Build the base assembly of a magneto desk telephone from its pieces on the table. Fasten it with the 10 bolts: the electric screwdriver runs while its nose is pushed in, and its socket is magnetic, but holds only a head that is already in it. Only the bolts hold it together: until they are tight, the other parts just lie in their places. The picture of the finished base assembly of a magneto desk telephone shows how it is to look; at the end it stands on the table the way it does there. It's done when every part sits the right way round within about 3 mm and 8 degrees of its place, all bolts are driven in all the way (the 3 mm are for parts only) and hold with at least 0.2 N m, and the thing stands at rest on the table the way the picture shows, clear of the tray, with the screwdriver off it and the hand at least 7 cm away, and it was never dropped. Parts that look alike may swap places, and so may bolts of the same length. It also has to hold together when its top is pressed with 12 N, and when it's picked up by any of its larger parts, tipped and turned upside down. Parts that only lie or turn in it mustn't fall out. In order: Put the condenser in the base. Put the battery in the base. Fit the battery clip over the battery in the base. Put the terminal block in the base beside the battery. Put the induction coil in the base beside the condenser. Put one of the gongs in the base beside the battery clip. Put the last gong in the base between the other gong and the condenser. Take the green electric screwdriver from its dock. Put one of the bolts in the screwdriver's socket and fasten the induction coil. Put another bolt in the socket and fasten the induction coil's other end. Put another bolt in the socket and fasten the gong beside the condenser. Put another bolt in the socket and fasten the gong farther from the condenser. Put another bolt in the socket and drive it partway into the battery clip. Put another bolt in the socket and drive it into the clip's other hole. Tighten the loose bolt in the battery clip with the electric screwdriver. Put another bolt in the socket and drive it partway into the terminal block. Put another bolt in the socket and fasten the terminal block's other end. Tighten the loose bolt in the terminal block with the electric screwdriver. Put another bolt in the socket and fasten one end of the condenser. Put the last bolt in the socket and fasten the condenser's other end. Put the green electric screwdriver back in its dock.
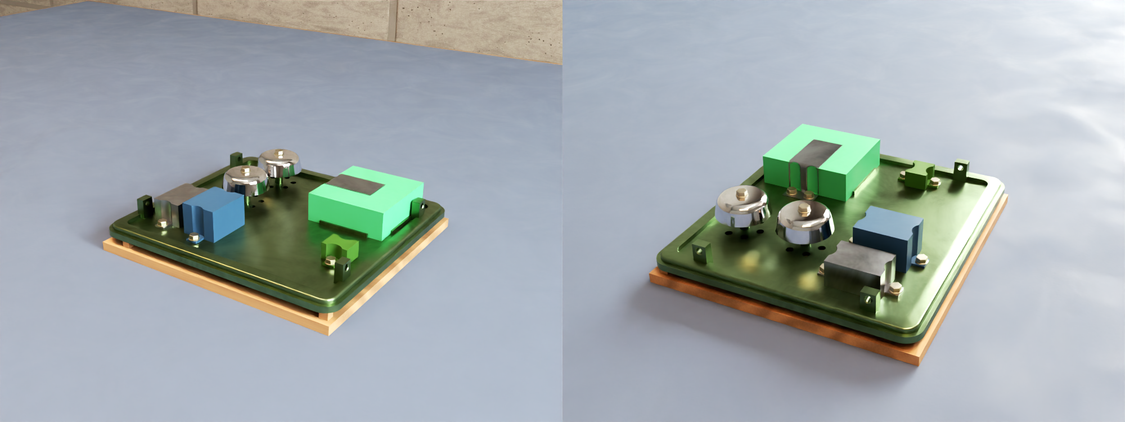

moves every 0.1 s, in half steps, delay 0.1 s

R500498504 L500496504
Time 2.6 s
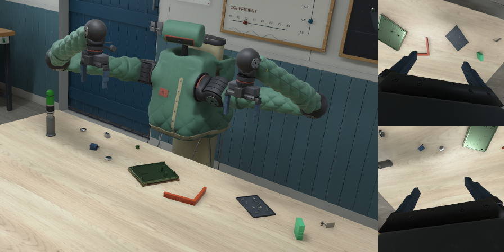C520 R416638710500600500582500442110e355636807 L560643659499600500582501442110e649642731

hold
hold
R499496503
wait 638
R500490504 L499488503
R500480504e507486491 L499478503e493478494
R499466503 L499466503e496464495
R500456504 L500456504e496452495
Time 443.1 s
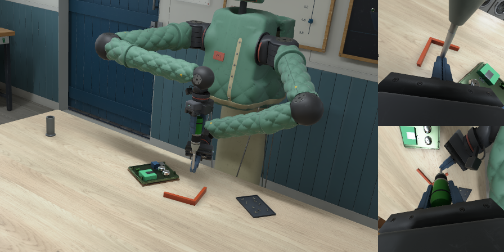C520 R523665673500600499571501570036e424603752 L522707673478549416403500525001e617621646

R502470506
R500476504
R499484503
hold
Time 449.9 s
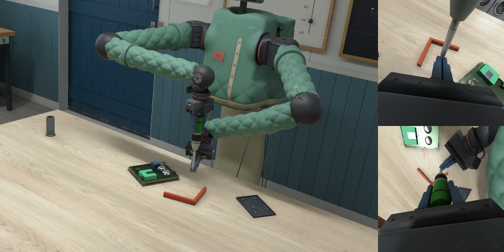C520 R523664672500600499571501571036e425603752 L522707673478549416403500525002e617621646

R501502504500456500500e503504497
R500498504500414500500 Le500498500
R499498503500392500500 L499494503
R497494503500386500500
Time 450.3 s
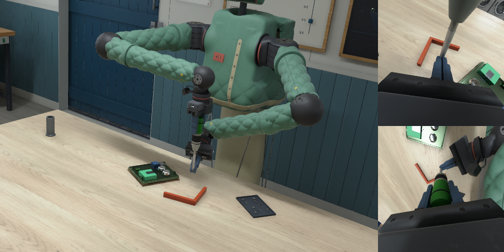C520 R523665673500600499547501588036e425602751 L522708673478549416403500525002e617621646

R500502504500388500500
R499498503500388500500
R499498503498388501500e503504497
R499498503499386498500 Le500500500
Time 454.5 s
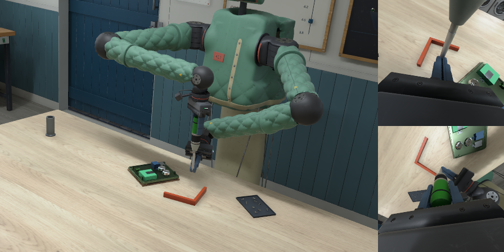C520 R522665673501600500459501591036e424603752 L522707673478549416403500525002e617621646

hold
hold
hold
hold
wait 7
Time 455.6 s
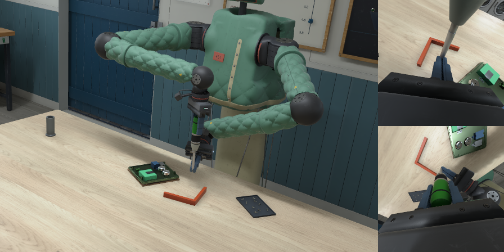C520 R522665673501600499459501591036e424603752 L522707673478549416403500525002e617621646

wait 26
L499498503500500500514
L499498503500500500509
hold
hold
hold
L503496514
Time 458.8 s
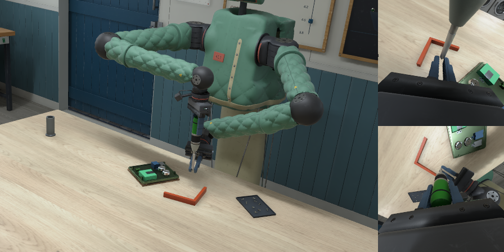C520 R522666673500600500459500591036e424603752 L522707673478549416403500525011e617621646

L509498527
R496486506 L519500536506494509500
R492476512e495490504 L533500534515486522500
R471480529 L546502518524478533500e581526508
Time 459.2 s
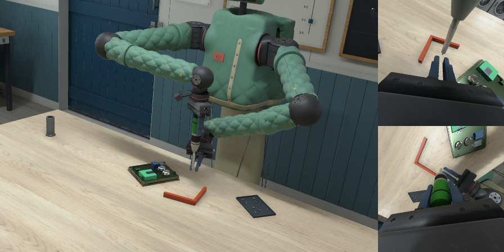C520 R522665673500600500459500591036e424603752 L524707677478550416403498524011e617623646

R445496552 L552504494530472542500
R423506572 L552506479531466546500
R420506580 L549510476531464544503
R416504581 L550506474532462543500e614506525
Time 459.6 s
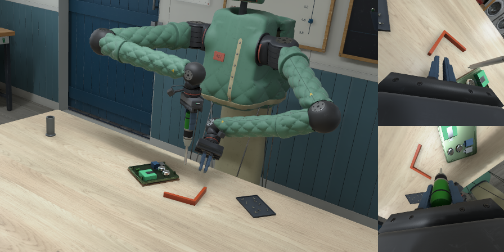C520 R513665682500600499459501591036e415601762 L534709677478560423405469502011e637628649

R417508577 L551506471533462540500
R420512573e446508586 L549506472531460539495
R416512575 L549508472531458539500
R423512572 L550504474532456537500
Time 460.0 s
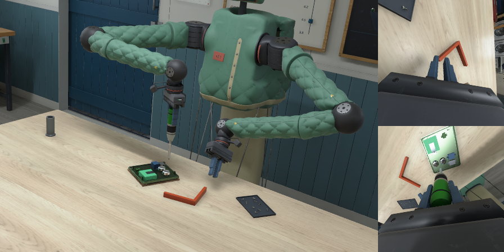C520 R496667698501600499459501591036e401603781 L544711671480570432422446467014e660629654

R438514561 L550502475530456533500
R457516543e480508547 L550502474530454533500
R477516522 L545504473530452531500e563480529
R492512507e499508503 L547504472532452530500
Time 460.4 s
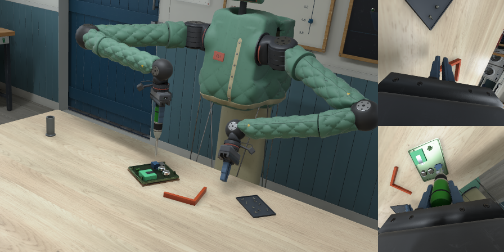C520 R483671710501600499459501591036e393604798 L554712665481579442453441434007e679627662

L546496471531452529500e555470530
R500502504e502514495 L552506473532450526500
L545494471529448525500e543472526
Re502514495 L549506476530446520500
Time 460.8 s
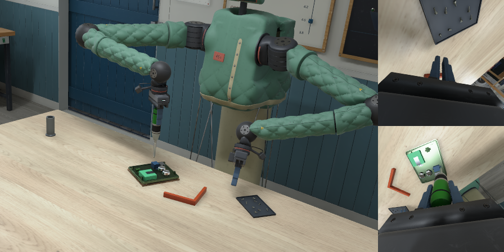C520 R482672710500600500459500591036e393603799 L564712658482587455493453412007e692622669

R498490501500500500500 L548498474527446519500e532474521
R500500504e503514492 L551510477529444519500
L549500472529444519500e528474521
Re502512495 L548508474529446514500
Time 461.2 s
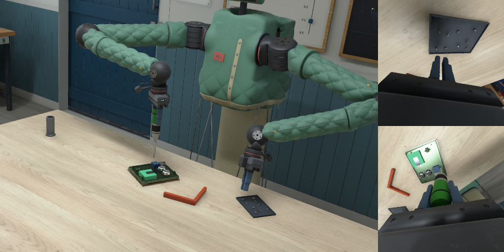C520 R482672710500600500459500591036e393604799 L574714652484593467534474410007e702618675

L547498468529444512500e519478514
L542518477525448509500
L534518478520456507500
L522532491512472504500
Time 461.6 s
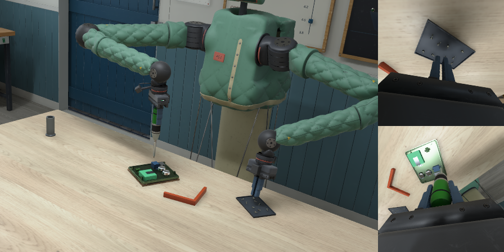C520 R482672710500600500459500591036e393603799 L584716646485597480568495427007e707615679

L512526497505488502500
L503516501
hold
hold
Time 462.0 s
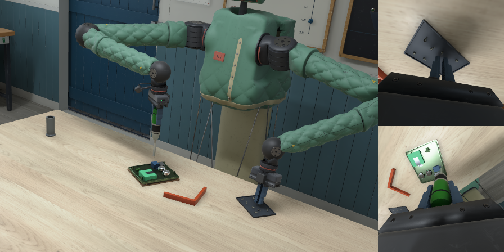C520 R482673710500600500459500591036e393604799 L587722645486598484577501436007e707616680

L501496504
hold
hold
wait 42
R499502503
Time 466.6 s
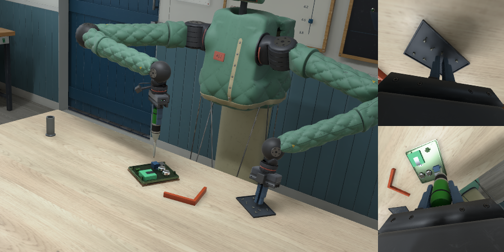C520 R482673711500600500459500591036e393604799 L587722645486598484576501436007e708616680

R499512503
R499522503
R496528501
R496524501
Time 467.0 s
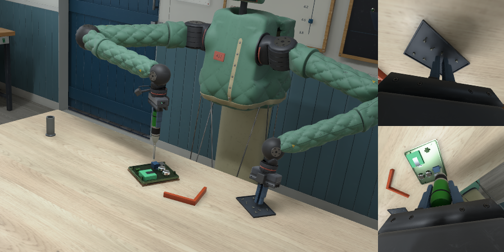C520 R481677710500600500459500591036e393605799 L587722645486598484576501436007e708616680

R499514503
R501506502
R503504501
hold
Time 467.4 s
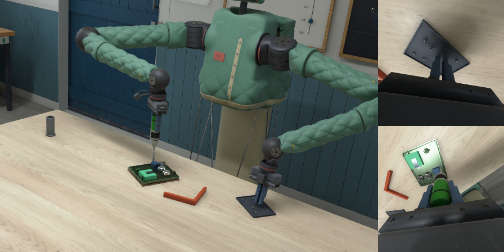C520 R481681710500600500459500591036e393608799 L587722645486598484576500436007e708616680

R501498502
hold
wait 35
R501498504
R501500504
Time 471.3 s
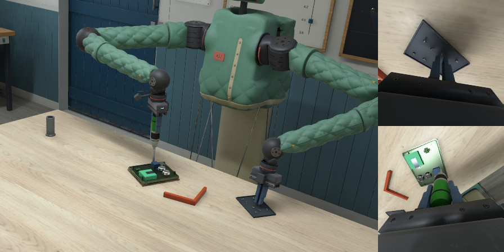C520 R481681710500600500459500591036e393608798 L587722645486598484576501436007e708616680

hold
R499498503
R499498503
R499500503
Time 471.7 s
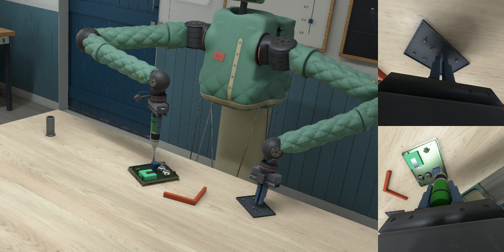C520 R481682710500600500459500591036e393609798 L587722645486598484576501436007e708616680

hold
R499498503
R501498502
R501500502
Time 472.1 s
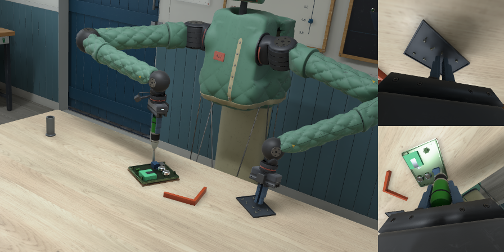C520 R481683710500600500459500591036e393609798 L587722645486598484576501436007e708616680

hold
R499498503
hold
hold
hold
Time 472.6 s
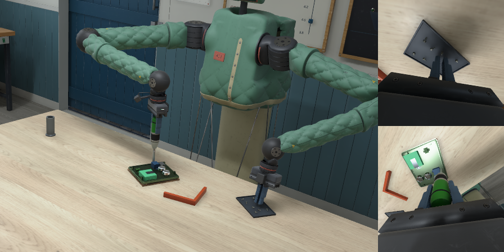C520 R481683710500600500459500591036e393609798 L587722645486598484576501436007e707616680

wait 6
Re510616513
hold
hold
R499502503
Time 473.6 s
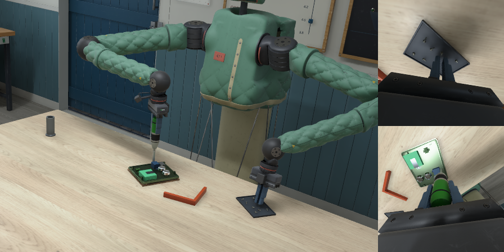C520 R482683710500600501459499591036e394621800 L587722645486598484576501436007e708616680

R501506504
R501506504
R501504502
R499506503
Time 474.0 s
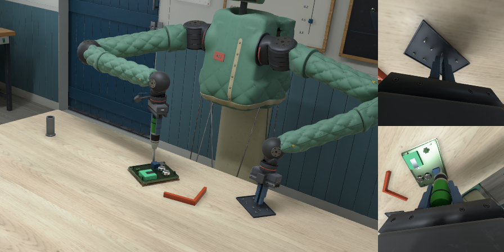C520 R482683710500600500459500591036e394624801 L587722645486598484576501436007e708616680

R499508503
hold
hold
R501508504
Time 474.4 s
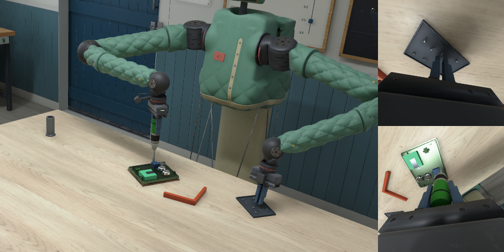C520 R481684710500600500459500591036e394624801 L587722645486598484576500436007e707616680

hold
R499508503
R499508503
hold
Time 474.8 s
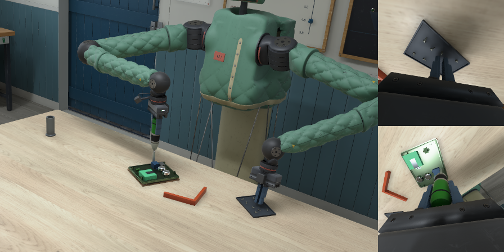C520 R482684710500600500459500591036e394624800 L587722645486598484576501436007e707616680

hold
hold
R500508504
hold
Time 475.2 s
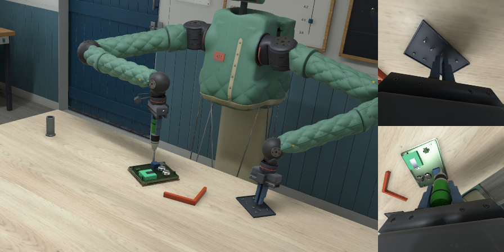C520 R481684710500600500459500591036e394624801 L587722645486598484576501436007e707616680

hold
R501508502
R501510502
hold
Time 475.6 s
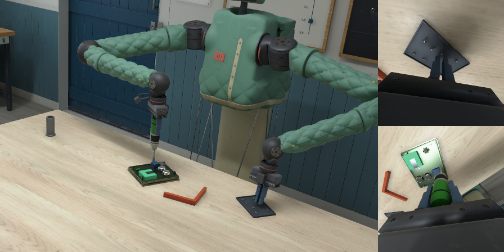C520 R481684710500600500459500591036e394624801 L587722645486598484576500436007e707616680

R500508504
hold
hold
R499508503
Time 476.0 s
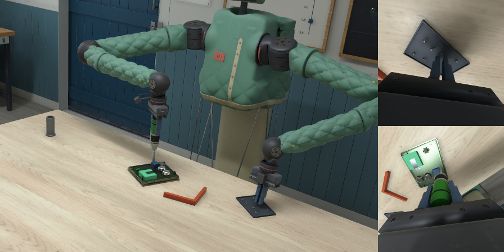C520 R481684710500600500459500591036e394624801 L587722645486598484576501436007e707616680

hold
hold
R501508504
hold
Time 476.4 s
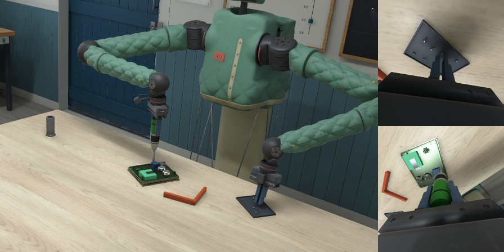C520 R481684710500600500459500591036e394624801 L587722645486598484576501436007e707616680

hold
hold
hold
Re525616514
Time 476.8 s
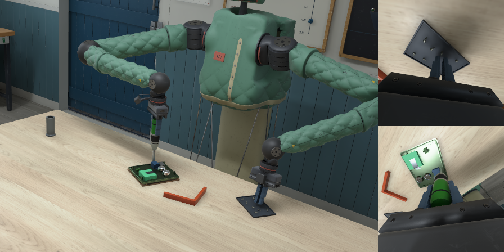C520 R481684710500600500459500591036e394624801 L587722645486598484576501436007e707616680

R499506503
R500488504
R499464503
R501464504
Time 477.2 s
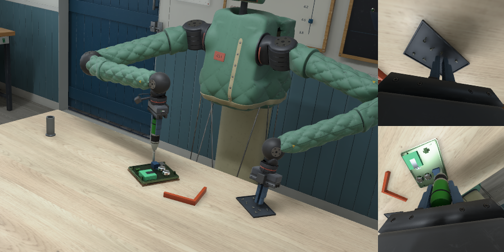C520 R481684710500600500459500591036e397637803 L587722645486598484576501436007e707616680

hold
R501492504
hold
hold
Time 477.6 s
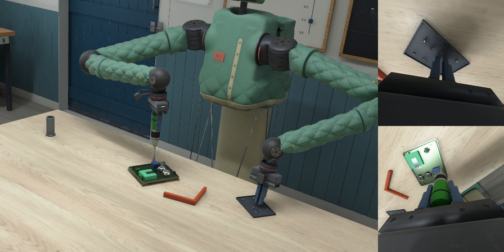C520 R482680710500600500459500591036e396636802 L587722645486598484576501436007e708616680

hold
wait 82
L499498503500498500500
L499504503500494500500
L501508502500492500500
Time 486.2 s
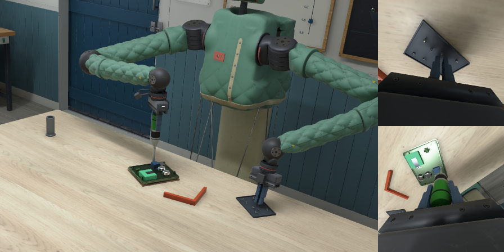C520 R482680710500600500459500591036e396636802 L587722645486598484577501436007e707616680

L501508504
L501506504
L499506503
L499506503
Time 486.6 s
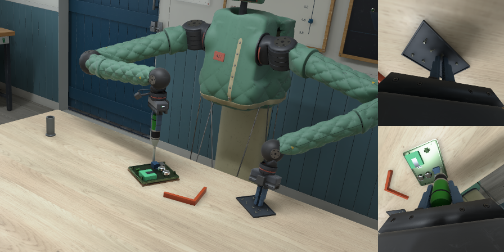C520 R482680710500600500459500591036e396636802 L587724645486598483579501439007e707617679

L499496503
hold
hold
hold
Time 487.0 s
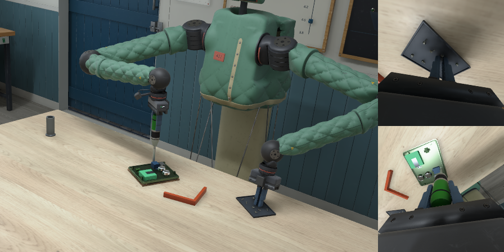C520 R482680710500600500459500591036e396636802 L587725645486598483579501439007e707617679

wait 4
L501496502500500500503
L501496502500500500503
L499496503500500500493
hold
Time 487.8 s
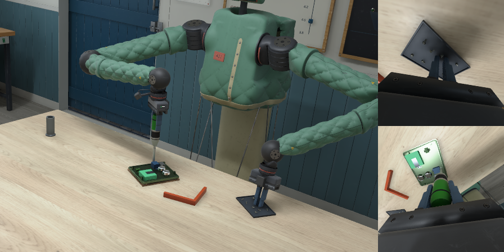C520 R482680710500600500459500591036e396636802 L587725645486598484579501439010e707617679

hold
hold
hold
hold
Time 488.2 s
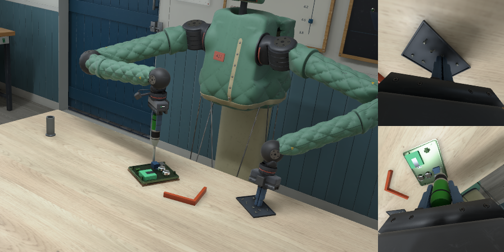C520 R482680710500600500459500591036e396636802 L587725645486598484579501439002e707617679

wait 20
R500484504 L501486504
R503472501 L500472504
R520460485500504500500 L475464512515492500500
R544454465500508500500 L440466522535482501500
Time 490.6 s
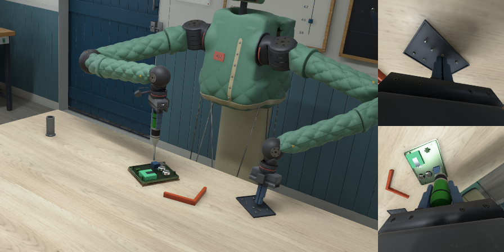C520 R482677710500600500459500591036e396635802 L587721645486598484579501439002e707616680

R562456445500510500500 L412474529551476499500
R566462435500512500500 L404478530558474498500
R571462435498514501500 L401480533561472495500e400534439
R572460439498514501500 L401478538560472493500
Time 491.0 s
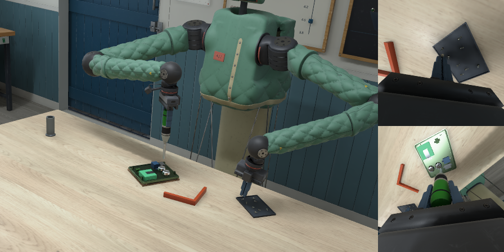C520 R494669698500600501467499594036e403633786 L570717650487598517588520458002e696621671

R571458441498514501500e549452407 L401476538558472490500
R572456437499514498500e551440406 L399476538559474485500e386548451
R570452433497514499500 L398476535560476483500
R569458436497512499500 L399476532558478479500
